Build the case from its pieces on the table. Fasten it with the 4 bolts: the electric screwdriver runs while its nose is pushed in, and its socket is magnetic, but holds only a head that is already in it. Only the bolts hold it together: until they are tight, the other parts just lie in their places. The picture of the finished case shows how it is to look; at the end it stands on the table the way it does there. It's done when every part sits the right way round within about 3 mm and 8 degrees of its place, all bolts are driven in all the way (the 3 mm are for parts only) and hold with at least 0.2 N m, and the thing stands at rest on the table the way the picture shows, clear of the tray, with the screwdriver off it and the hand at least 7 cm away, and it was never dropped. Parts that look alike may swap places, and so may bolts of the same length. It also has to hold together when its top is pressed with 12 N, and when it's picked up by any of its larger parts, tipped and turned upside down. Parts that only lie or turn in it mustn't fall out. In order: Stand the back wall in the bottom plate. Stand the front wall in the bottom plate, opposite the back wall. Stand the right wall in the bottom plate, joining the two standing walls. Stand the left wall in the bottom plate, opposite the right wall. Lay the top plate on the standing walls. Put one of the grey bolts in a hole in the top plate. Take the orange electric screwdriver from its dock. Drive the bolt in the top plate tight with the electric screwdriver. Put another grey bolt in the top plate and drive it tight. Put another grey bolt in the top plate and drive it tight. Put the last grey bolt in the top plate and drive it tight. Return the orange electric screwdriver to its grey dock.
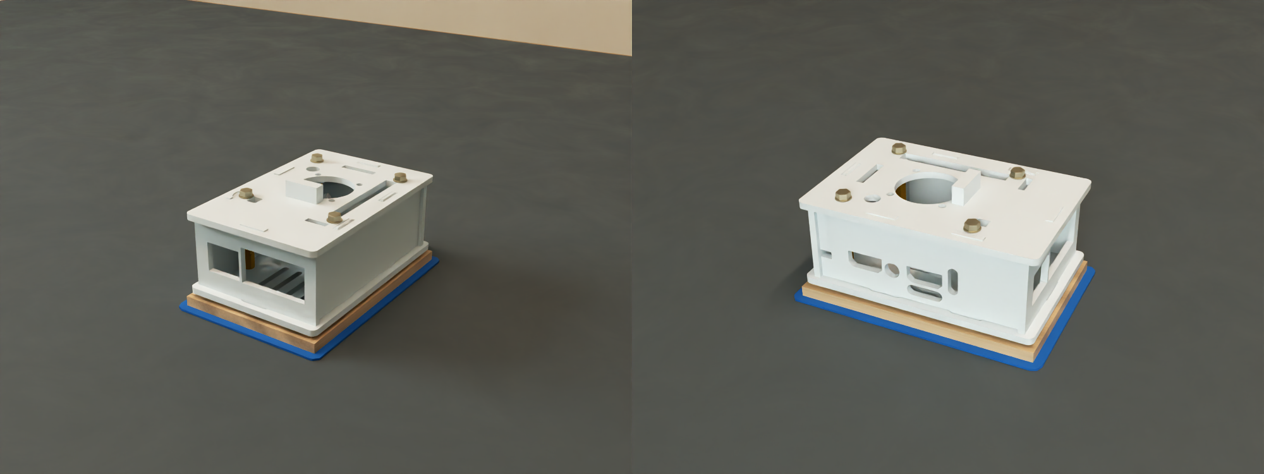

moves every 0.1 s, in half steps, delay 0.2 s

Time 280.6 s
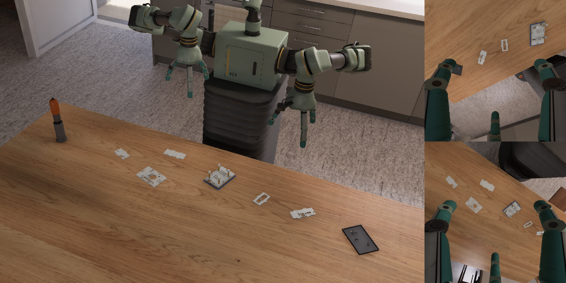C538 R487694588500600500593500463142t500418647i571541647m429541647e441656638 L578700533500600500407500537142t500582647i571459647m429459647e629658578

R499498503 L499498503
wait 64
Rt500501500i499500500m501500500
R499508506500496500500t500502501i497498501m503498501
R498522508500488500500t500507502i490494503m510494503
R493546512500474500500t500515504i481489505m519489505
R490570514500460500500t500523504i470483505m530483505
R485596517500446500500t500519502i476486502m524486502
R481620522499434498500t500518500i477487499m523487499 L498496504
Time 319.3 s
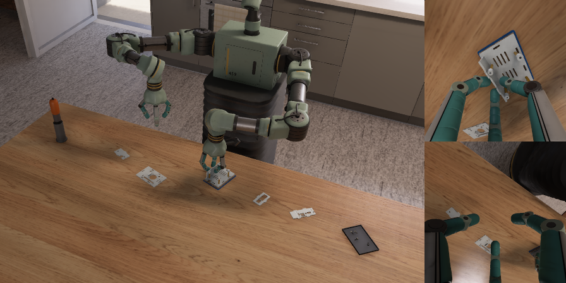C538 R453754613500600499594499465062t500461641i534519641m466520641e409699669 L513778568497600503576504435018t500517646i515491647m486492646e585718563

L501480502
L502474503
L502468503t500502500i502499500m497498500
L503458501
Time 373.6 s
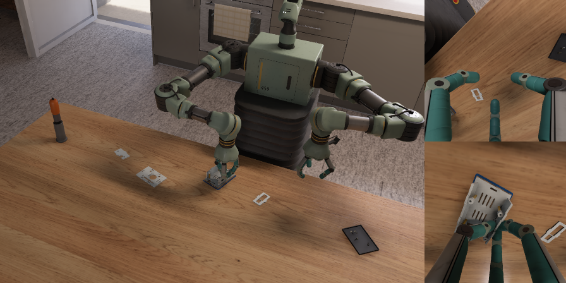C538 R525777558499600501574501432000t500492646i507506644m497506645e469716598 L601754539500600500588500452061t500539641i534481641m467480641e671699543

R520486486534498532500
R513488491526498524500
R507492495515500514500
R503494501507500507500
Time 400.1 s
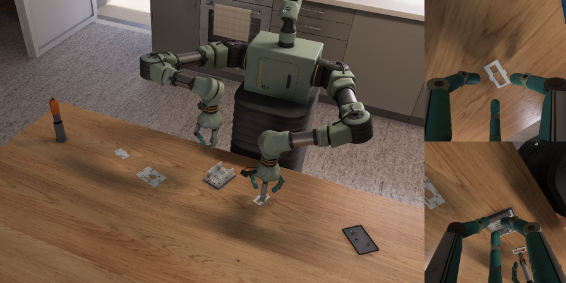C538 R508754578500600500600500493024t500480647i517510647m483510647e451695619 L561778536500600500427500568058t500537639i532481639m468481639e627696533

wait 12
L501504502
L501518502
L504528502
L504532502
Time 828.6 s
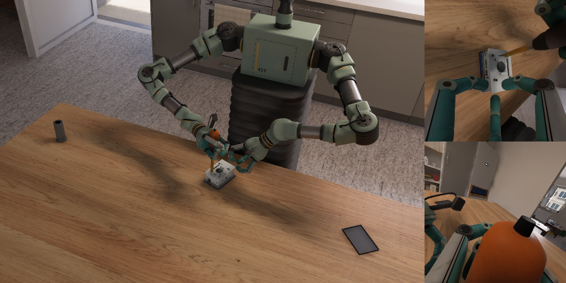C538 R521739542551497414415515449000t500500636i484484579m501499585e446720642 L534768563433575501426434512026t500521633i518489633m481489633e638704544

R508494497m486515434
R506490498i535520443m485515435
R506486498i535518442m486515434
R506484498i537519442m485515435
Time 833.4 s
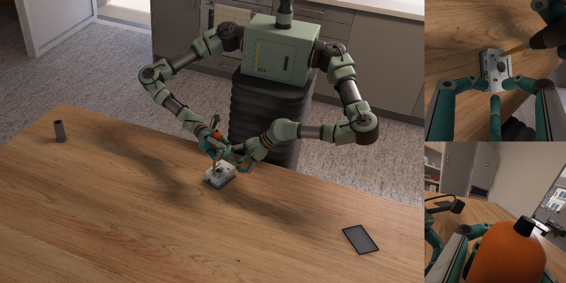C538 R523739540551497414415515449001t500500636i484484578m501499585e447721640 L534768563433575501426434512026t500521633i518489633m481489633e638704544

R501506502i534518441m486515434
R501508502i535520443m485516435
R502508503m486515434
Ri535518442m485516435
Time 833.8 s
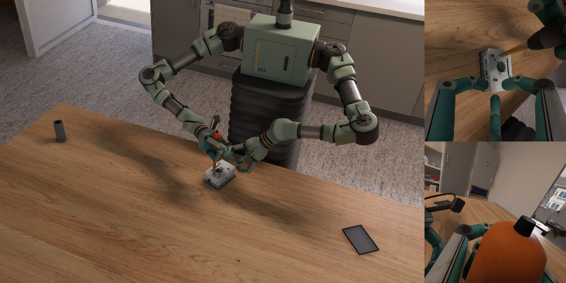C538 R523740540551497414415515449001t500500636i484484579m501499585e447721640 L534768563433575501426434512026t500521633i518489633m481489633e638704544

Ri537519442m486515434
R502502503i536519442m485516435
R502498503i537519443m486515434
R502496503i534518441m485516435
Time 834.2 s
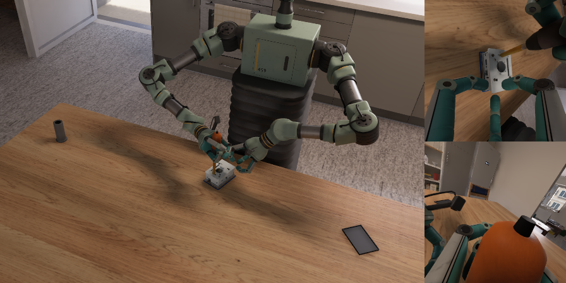C538 R523740540552498414415515449001t500500636i484484578m501499585e447721640 L534768563433575501426434512026t500521633i518489633m481489633e638704544

R502494503i535520443m486515434
R502494503m485516435
R502492503i535518443m486515434
Ri537519442m485516435
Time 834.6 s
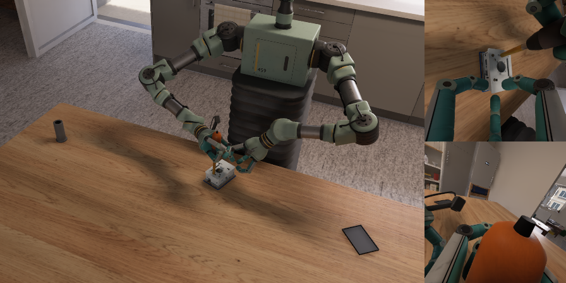C538 R523740540552498414415515449001t500500636i484484578m501499585e447721640 L534768563433575501426434512026t500521633i518489633m481489633e638704544

R504490502m486515434
Ri534518441m485516435
R503490501m486515434
R503488501i535520443m485516435
R503486501i535519443m486515434
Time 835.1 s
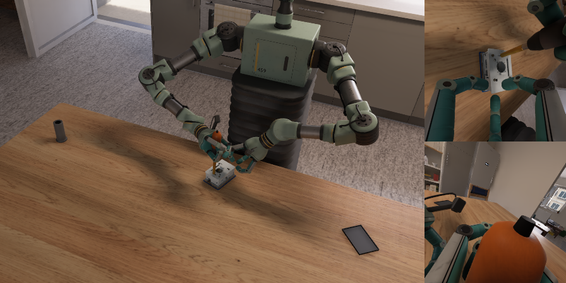C538 R523739540551497414415515449001t500500636i484484578m501499585e447721640 L534768563433575501426434512026t500521633i518489633m481489633e638704544

R501486502i535518443m485516435
R501486502i537519442m486515434
R498484504i534518441m485516435
R496480508i537519443m486515434
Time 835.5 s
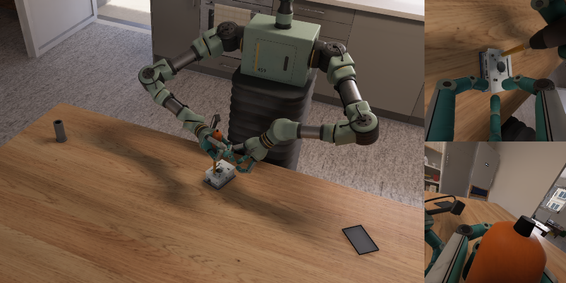C538 R523738540551497414415515449001t500500636i484484578m501499585e447720640 L534768563433575501426434512026t500521633i518489633m481489633e638704544

R485482517i535519442m485516435
R478484525i535519443m486515434
R476492526i535520443m485515435
R483498521i535519443m486515434
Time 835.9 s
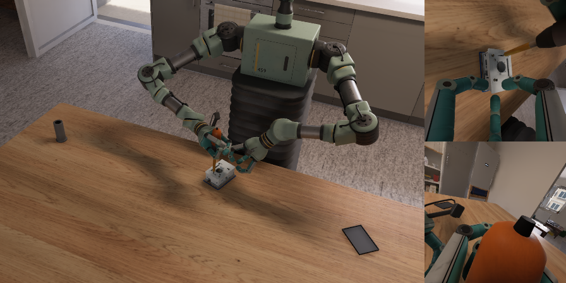C538 R522736541551497414415515449001t500500636i484484578m501499585e445718642 L534768563433575501426434512026t500521633i518489633m481489633e638704544

R489504512i537519442m485515435
R496506508m486515434
Ri534518441m485515435
Rm486515434
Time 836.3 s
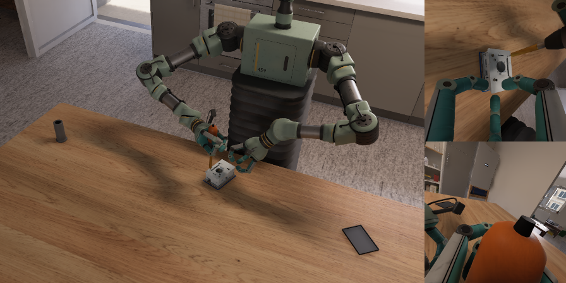C538 R519736544551497414415515449001t500500636i484484578m501499585e444718645 L534768563433575501426434512026t500521633i518489633m481489633e638704544

Ri535520443m485515435
R501498502i535519443m486515434
Ri535518443m485515435
Ri537519442m486515434
Ri534518441m485515435
Ri537519443m486515434
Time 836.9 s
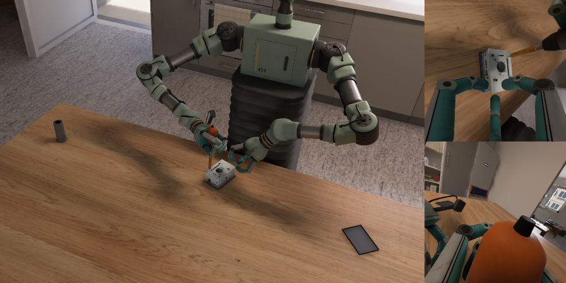C538 R518737544551497414415515449001t500500636i484484578m501499585e444719646 L534768563433575501426434512026t500521633i518489633m481489633e638704544

Ri535519442m485515435
Ri535519443m486515434
Ri535520443m485515435
Ri535519443m486515434
Ri537519442m485515435
Rm486515434
Ri534518441m485516435
Rm486515434
Ri535520443m485516435
R501498502i535519443m486515434
Ri535518443m485516435e500496493
R501500502i537519442m486515434
Ri534518441m485516435
R503500501i537519443m486515434
R503500501i535519442m485516435
R503502501i535519443m486515434
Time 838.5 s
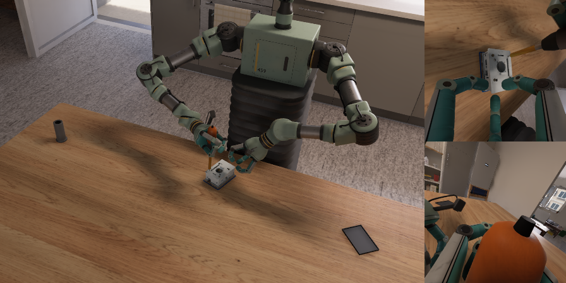C538 R518737544551497414415515449001t500500636i484484578m501499585e444719646 L534768563433575501426434512026t500521633i518489633m481489633e638705544

Ri535520443m485516435
Ri535519443m486515434
Ri537519442m485516435
Rm486515434
Ri534518441m485516435
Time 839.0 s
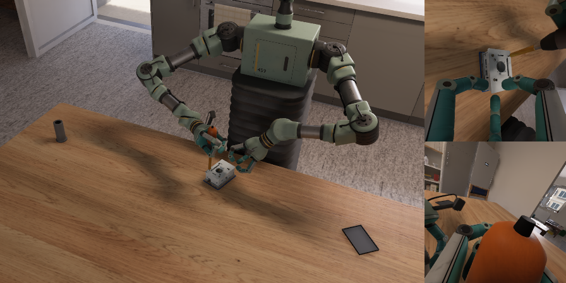C538 R518737544551497414415515449001t500500636i484484578m501499585e444718645 L534768563433575501426434512026t500521633i518489633m481489633e638704544

R502500503m486515434
Ri535520443m485516435
R502498503i535519443m486515434
R502496503i537519443m485516435
R502494503i534518441m486515434
Ri535520443m485516435
R502492503m486515434
Ri535518443m485516435
Ri537519442m486515434
Rm485515435
Ri534518441m486515434
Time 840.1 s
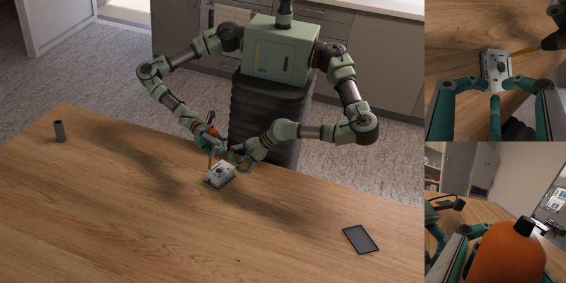C538 R518737544551497414415515449001t500500636i484484578m501499585e444718645 L534768563433575501426434512026t500521633i518489633m481489633e638705544

Ri535518443m485515435
Ri537519442m486515434
Rm485515435
Ri537519443m486515434
Ri535519442m485515435
Ri535519443m486515434
Ri535520443m485515435
Ri535519443m486515434
R501498502i537519442m485515435
Rm486515434
R501500502i534518441m485515435
R503500501m486515434
R503500501i535520443m485516435
R503500501i535519443m486515434
